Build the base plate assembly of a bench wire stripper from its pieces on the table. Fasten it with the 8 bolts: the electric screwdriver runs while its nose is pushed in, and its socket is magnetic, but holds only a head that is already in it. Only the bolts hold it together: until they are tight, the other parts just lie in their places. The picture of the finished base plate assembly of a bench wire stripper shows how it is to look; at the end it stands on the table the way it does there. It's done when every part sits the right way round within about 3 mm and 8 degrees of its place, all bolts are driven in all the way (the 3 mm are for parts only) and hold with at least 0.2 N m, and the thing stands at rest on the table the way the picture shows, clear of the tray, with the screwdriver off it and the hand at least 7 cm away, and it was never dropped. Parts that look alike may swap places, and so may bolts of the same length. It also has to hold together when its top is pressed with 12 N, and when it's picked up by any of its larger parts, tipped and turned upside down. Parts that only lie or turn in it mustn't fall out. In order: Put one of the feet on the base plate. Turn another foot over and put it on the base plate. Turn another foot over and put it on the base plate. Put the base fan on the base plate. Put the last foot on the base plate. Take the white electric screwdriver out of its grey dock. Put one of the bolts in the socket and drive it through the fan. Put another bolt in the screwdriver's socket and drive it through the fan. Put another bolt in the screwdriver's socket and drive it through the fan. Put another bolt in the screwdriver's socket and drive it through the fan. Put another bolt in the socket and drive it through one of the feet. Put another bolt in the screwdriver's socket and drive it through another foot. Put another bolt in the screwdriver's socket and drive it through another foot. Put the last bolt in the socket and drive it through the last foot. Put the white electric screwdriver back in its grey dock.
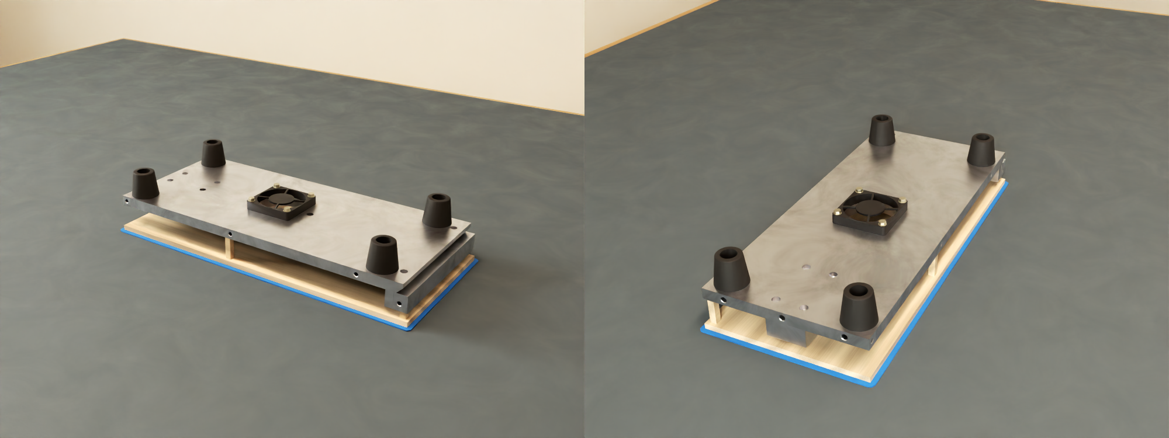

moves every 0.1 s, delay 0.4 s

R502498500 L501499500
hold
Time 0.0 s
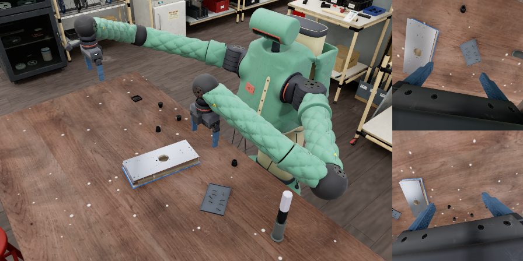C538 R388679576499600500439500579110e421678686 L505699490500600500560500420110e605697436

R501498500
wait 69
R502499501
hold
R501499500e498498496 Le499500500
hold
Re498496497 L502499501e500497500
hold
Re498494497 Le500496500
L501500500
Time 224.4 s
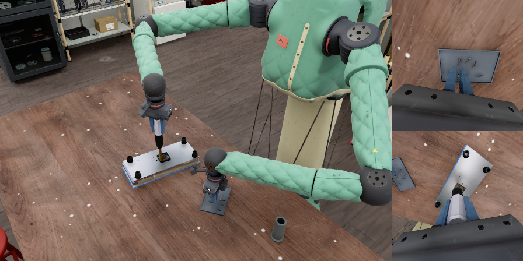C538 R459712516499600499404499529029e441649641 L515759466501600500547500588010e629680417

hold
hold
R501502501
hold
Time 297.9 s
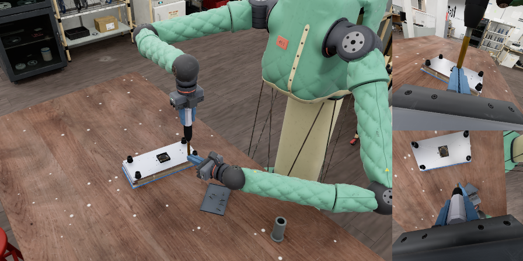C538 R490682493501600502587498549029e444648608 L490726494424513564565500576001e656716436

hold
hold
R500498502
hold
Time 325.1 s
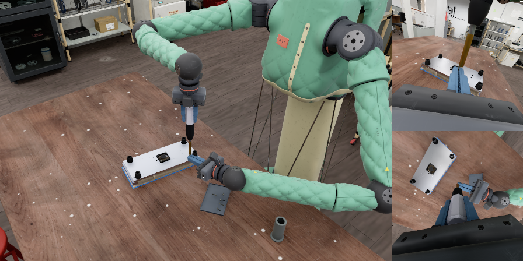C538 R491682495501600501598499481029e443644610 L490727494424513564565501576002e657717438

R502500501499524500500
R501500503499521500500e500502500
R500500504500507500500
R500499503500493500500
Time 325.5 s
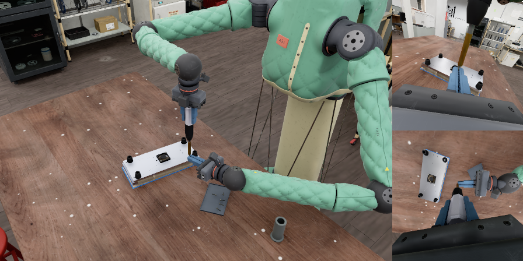C538 R491682494501600501585500447029e443645610 L490727494424513564565501576002e657717438

R500499502500491500500
hold
hold
hold
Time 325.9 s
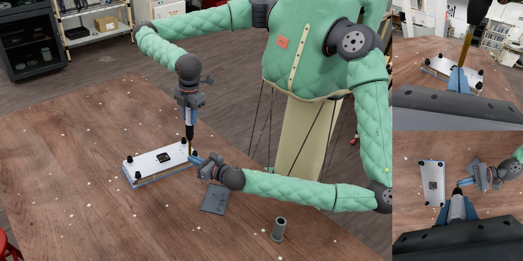C538 R491682495501600500573500432029e443645610 L490727494424513564565501576002e657717438

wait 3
R500498502
R500497502
R499497501500491500500
R498498501500481500500
R500499500500476500500
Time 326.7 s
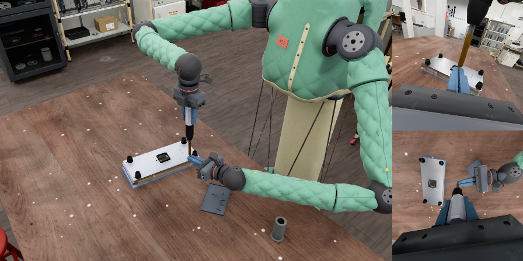C538 R491682495501600500577499436029e443645610 L490727494424513564565501576002e657717438

R503499500500475501500
R504498501500475501500
R503498504500476500500
R501498506500475499500
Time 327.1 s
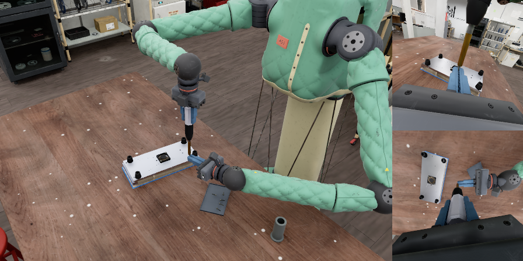C538 R490682494501600501587499450029e443645610 L490727494424513564565501576002e657717438

R499498506500475499500 L500498502
R497498503501476499500
R497499500501476499500
R499499498500475500500
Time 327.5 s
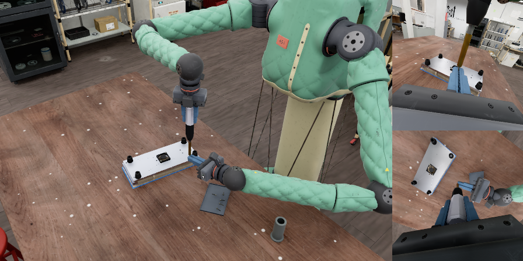C538 R491682494499600500599501485029e443644610 L490727494425513564565501576002e657717438

R502499497500476500500
R503499499500476500500
R502500503499476500500
R501499504499489500500
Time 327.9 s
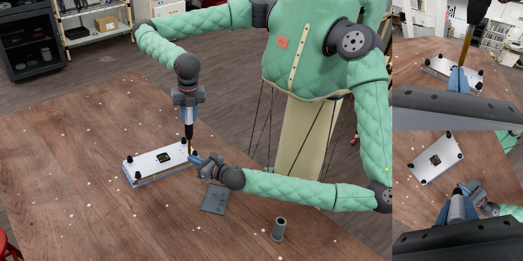C538 R490682495501600501598499522029e443643611 L490727494424513564565501576002e657717438

R500498503500506499500
R501498501500510499500
R501499501
hold
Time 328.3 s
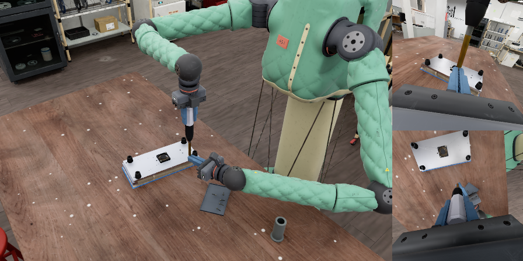C538 R491683494499600500585500553029e443643610 L490727494424513564565501576002e657717438

R501498502
hold
L500498501500500500515
L500499501500500500510
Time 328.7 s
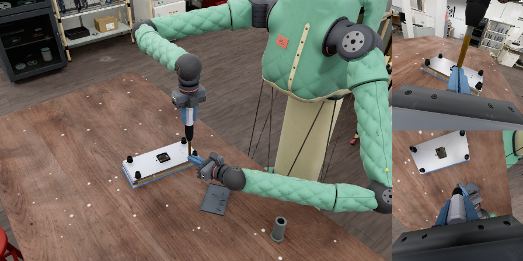C538 R491683494499600500589500545029e443643610 L490727494425513564565501576002e657717438

hold
hold
hold
hold
hold
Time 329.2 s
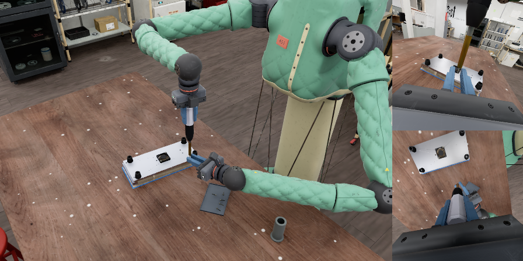C538 R491683494500600500589500545029e443643611 L490727494425513564565501576014e657717438

hold
hold
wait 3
L501498501
R500496502501500500500 L503497499
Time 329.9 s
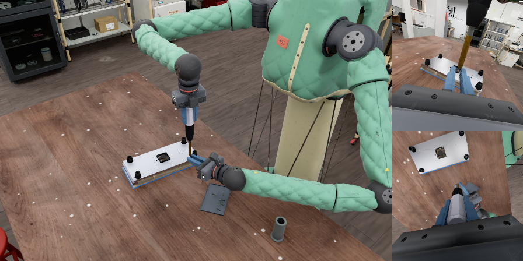C538 R491683494500600500589500545029e443643611 L490727494424513564565501576012e657717438

R499495503 L506497496500500499500
R496495505 L511497494501500497500
R490497510 L514499493502499492500
R482501517 L515504493504498485500
R474506523 L514507494505496478500
R471510525 L513510497506494474500
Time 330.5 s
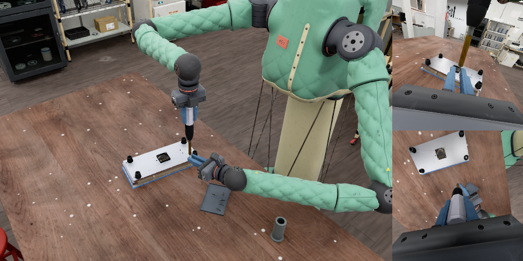C538 R491682495500600501589499545029e443643610 L492727493425513564565501576012e658716438

R469512525e497503529 L513511497506492472500
R471512525 L512512498506491473500e484453474
R472510525 L512511498505490473500
R473509526500500501500 L512509500505489473500
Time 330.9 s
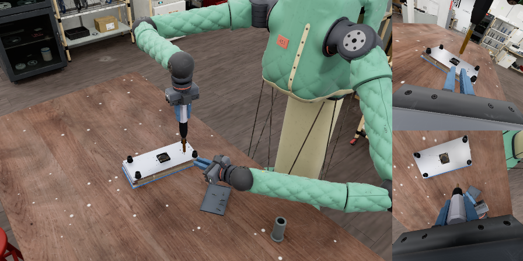C538 R484684500500600501589499545029e441644619 L498729490426525563561483578012e661704428

R474512525 L512511500504487474500e486487494
R473512524 L512510499504485473500e491504501
R474513523 L514511498504482471500
R478514521 L515513497503479470500
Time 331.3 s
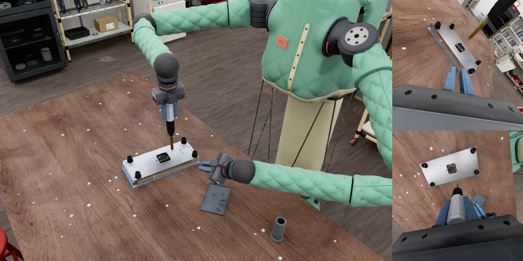C538 R471689510500600501589499545029e440644633 L503734488433548557537456581012e657682416

R483514516 L515512497501476470500
R489514510 L517513498500474470500
R496512504 L518512497498472471500
R499510501 L518512496496470473500
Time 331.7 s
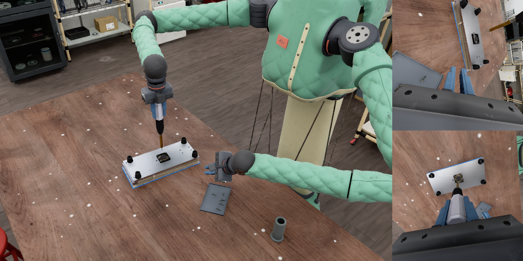C538 R459696520500600501589500545029e441646646 L508740487445569547498443582012e654679415

R501507501 L518513497495470475500
R501504501 L519513497493469476500
R501501501 L518513497491470479500
L514513498491475483500
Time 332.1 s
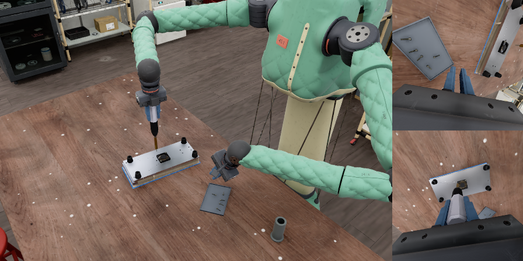C538 R454703525500600501589500545029e442648651 L515745485465589530446455571012e648679415

L511513499493481487500e477508506
L508513500495487492500
L505511500497493496500
L503508500
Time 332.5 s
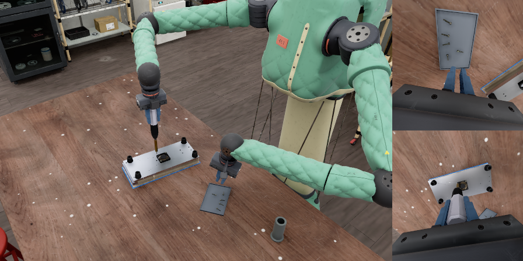C538 R454706525500600501589500545029e442650651 L522751483488599509410485540012e638682416

L501504501
L501501501500500500500
R501498500
hold
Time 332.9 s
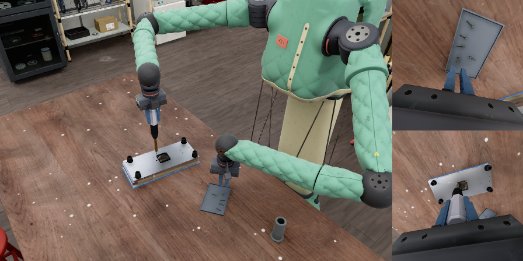C538 R454706525500600501589500545029e442650651 L526757483500600500402500521012e633685418

hold
hold
hold
hold
hold
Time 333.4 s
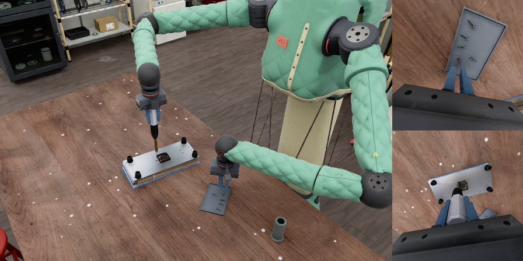C538 R454706525500600501589500545029e442650651 L526758483500600500402500521012e633685419

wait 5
R501498500
R502499500
R502501500
R502503501
R502503501
R502502500
R501501500
hold
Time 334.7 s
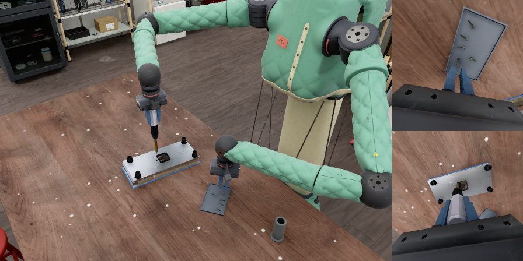C538 R454707525500600501589500545029e442650651 L526758483500600500402500521012e633685419

hold
hold
hold
hold
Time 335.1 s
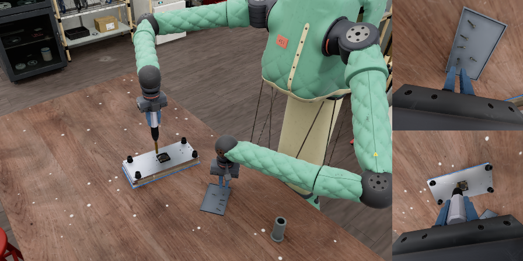C538 R454709525500600501589500545029e442651651 L526758483500600500402500521012e633685419

hold
hold
hold
hold
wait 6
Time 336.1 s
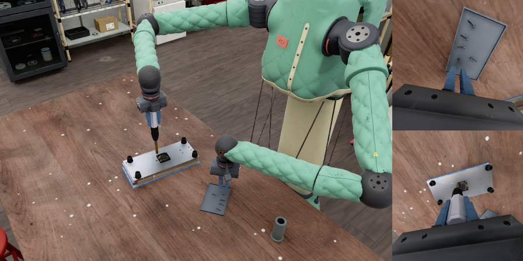C538 R454709525500600501589500545029e442651651 L526758483500600500402500521012e633685419

R501499501
R501501501
R501502500
R501503500
R502503500
R502503501
R501503501
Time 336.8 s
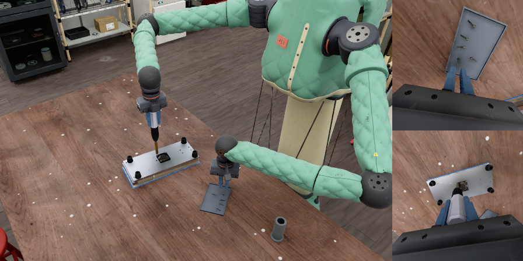C538 R454709525500600501589500545029e442651651 L526758483500600500402500521012e633685419

hold
R501502500
hold
R501502501
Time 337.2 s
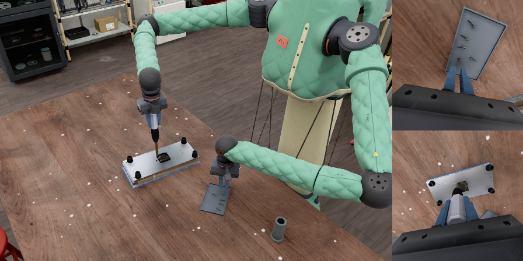C538 R454711525499600501589500545029e442652651 L526758483500600500402500521012e633685419

R501502501
hold
hold
hold
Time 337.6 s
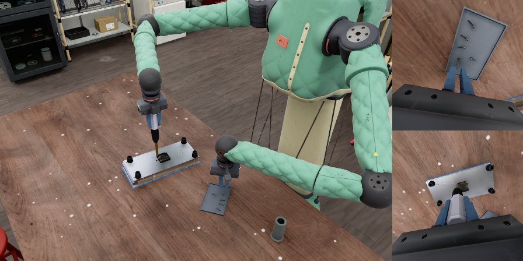C538 R454711525500600502589500545029e442652651 L526758483500600500402500521012e633686419

hold
hold
hold
hold
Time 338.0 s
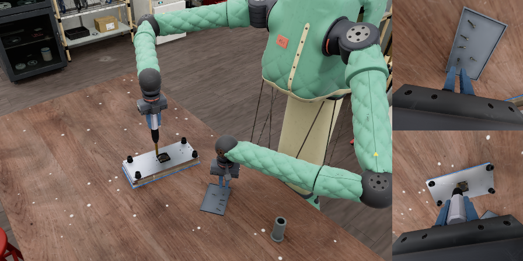C538 R454711525500600501589500545029e442652651 L526758483500600500402500521012e633686419

Re505526496
R501502501
hold
hold
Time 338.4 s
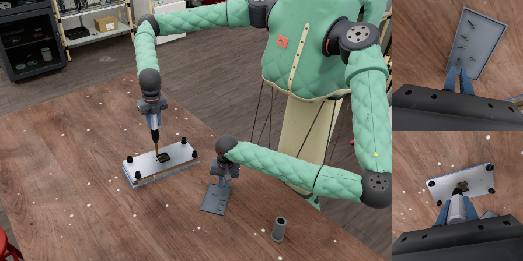C538 R454712525500600501589500545029e442652651 L526758483500600500402500521012e633686419

hold
R501502500
hold
hold
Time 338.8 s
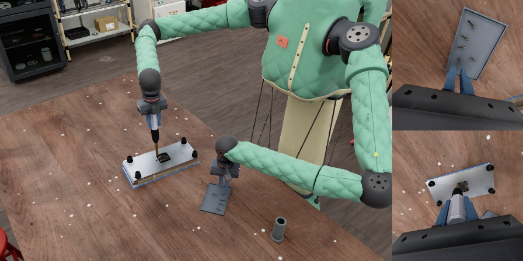C538 R454712525500600501589500545029e444658651 L526758483500600500402500521012e633685419

hold
R501502501
hold
L501501500500499500500
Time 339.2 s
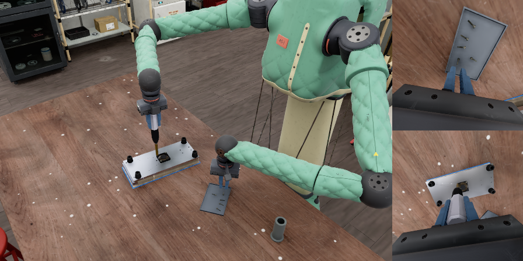C538 R454712525500600501589499545029e444658651 L526758483500600500402500521012e633685419

L501503499
L501505497500499500500
R501502500 L502505496500498500500
L502506496
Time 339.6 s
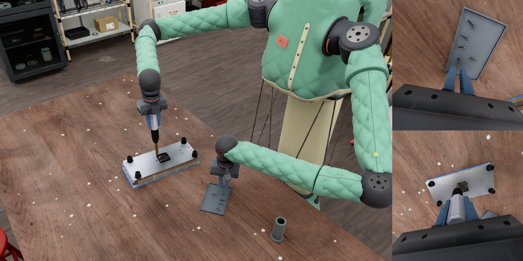C538 R454712525500600501589499545029e444658651 L526758483500600500402500521012e633685419

L501507497
L500507498
R501502501 L500506499
L501503500499499500500
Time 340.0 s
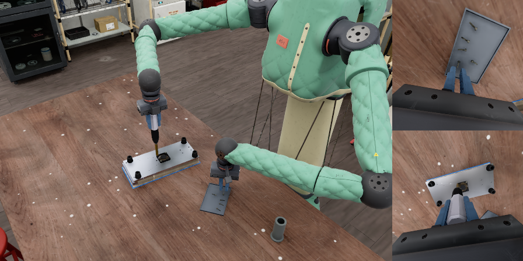C538 R454712525500600501589499545029e444658651 L526760482500600500402500518012e634686419

L501501500
L501501500500500500500
R501502500 L501500500500500500488
L501500500500500500500
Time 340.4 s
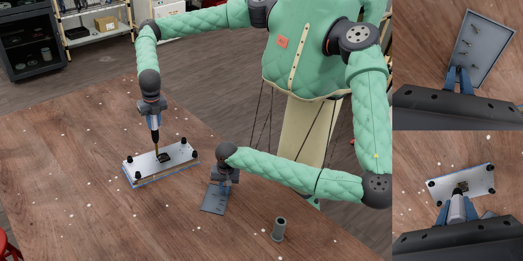C538 R454712525500600501589499545029e444658651 L526764481500600500402500518012e634687419

hold
R501502501
hold
hold
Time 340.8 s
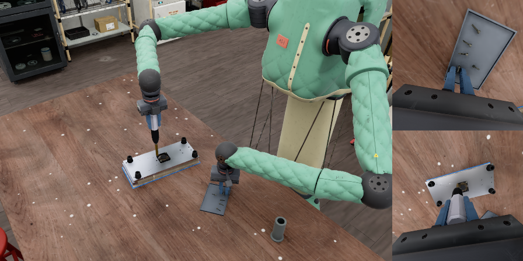C538 R454712525500600501589500545029e444659651 L526764481500600500402500517006e634688420

hold
R501502500
hold
hold
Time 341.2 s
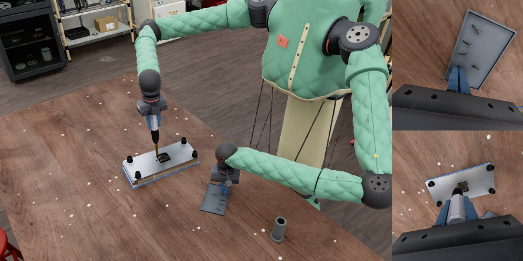C538 R454713525500600501589500545029e444659651 L526764480500600500402500517002e634688420

R501502501
L501499501
L501496501
L500491501501501501500
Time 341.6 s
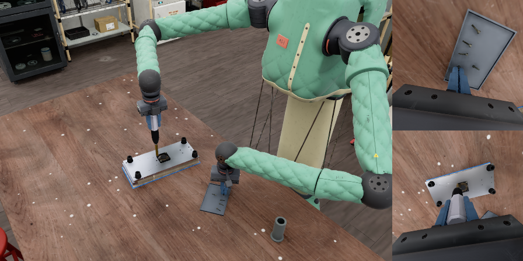C538 R454713525500600501589499545029e444659651 L526764480500600500402500517002e634688420

L499485501502503502500
L496481502503508504500e500490495
R502502500 L492479505506516509500
L486479507508523514500
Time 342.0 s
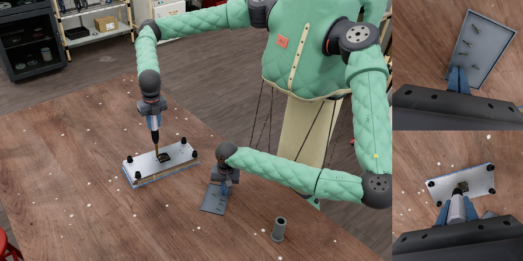C538 R454713525500600501589499545029e444659651 L526764481500600500402500517002e634688419

L482482508509529519500
R501502501 L479482509509533524500
L478483510507535527500e517496497
L477482511505534530500
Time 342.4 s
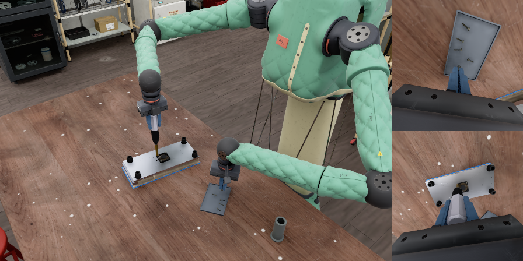C538 R454713525500600501589500546029e444659651 L524757482494600505405492530002e636684417

L477481510503532532500
L479481509501529532500
L480482507498526533500e508501501
L481484506497522532500e502499499
